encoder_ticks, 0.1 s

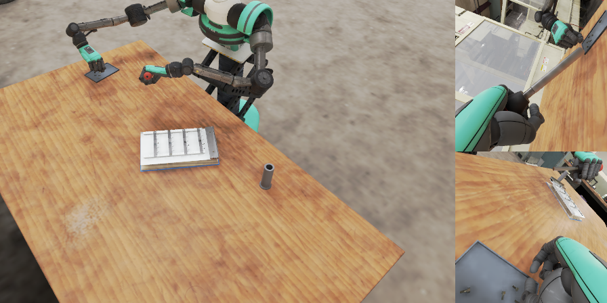R joints 76 37 -33 41 89 -101 -97, 612 -342 35, 3 9 -100, -4 99 9, 1, tips 18 35 106, 18 59 108, 6 43 74, -10 40 66, -21 39 60. L joints 67 40 -52 105 59 -35 -25, 638 22 151, 64 -23 -73, -23 86 -47, 0, tips 35 -64 103, 20 -38 67, 5 -36 67, -9 -32 63, -22 -31 61. Torso joints 153. Base. Camera 1405 1048 1115, -55 -39 -74, -63 77 6
2915,2472,1673,2513,3057,899,948,1,18,35,106,18,59,108,6,43,74,-10,40,66,-21,39,60,2805,2507,1459,3238,2715,1652,1762,0,35,-64,103,20,-38,67,5,-36,67,-9,-32,63,-22,-31,61,153,0,0,2048

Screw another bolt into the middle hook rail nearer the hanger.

2902,2469,1674,2487,3052,913,919,1,18,35,106,18,59,107,6,43,74,-10,40,67,-21,39,60,2807,2507,1459,3239,2716,1649,1763,0,35,-65,102,21,-46,56,6,-46,59,-11,-41,55,-22,-39,49,153,0,0,2048
